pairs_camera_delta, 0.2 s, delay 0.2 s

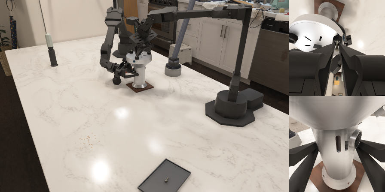R -29 -125 1191, 94 27 -20, -31 48 -82, 61. L -33 -205 1077, -33 60 73, -67 40 -63, 8. Camera 565, 0 -87 -49

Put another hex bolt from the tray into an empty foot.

R: position x=+0 y=+0 z=+0 rotation rx=+0.0 ry=-0.1 rz=+0.0 grip=-4 | L: position x=+0 y=+2 z=+2 rotation rx=+0.1 ry=+0.1 rz=-0.3 grip=-4
